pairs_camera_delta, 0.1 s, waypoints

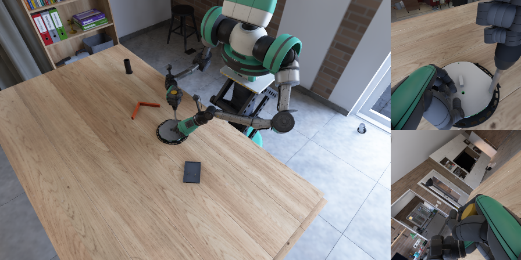R -56 -150 1203, 78 39 -49, -62 52 -59, 0, tips 36 64 103, 20 35 71, 6 34 70, -9 31 65, -22 30 62. L -80 -7 1319, -27 25 93, 85 -38 35, 3, tips 17 -34 106, 18 -60 108, 6 -44 74, -10 -40 66, -21 -39 60. Base. Camera 1774, 1 -66 -75

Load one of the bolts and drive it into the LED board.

R: position x=+0 y=-8 z=-9 rotation rx=+0.2 ry=+0.0 rz=+0.1 thumb thumb_x=-2 thumb_y=+3 thumb_z=-1 index index_x=+1 index_y=+9 index_z=-14 middle middle_x=+1 middle_y=+10 middle_z=-11 ring ring_x=-1 ring_y=+13 ring_z=-13 little little_x=+0 little_y=+11 little_z=-15 | L: position x=+0 y=-13 z=-15 rotation rx=-0.5 ry=-0.2 rz=-0.4 grip=-1 thumb thumb_x=+0 thumb_y=-1 thumb_z=+0 index index_x=+0 index_y=+1 index_z=+0 middle middle_x=+0 middle_y=+0 middle_z=+0 ring ring_x=+0 ring_y=+0 ring_z=+0 little little_x=+0 little_y=+0 little_z=+0 | base forward=+0 left=+0 turn_left=+0.0
